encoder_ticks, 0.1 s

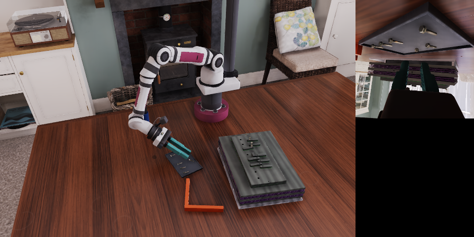R joints 66 62 94 25 88 -5, 294 -210 800, 49 71 -50, -83 56 -1, 19. Camera 1127 -416 1604, -79 17 -59, 25 97 -5
2794,2755,3114,2328,3054,1990,19

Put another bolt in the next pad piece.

2792,2753,3117,2330,3049,1992,14
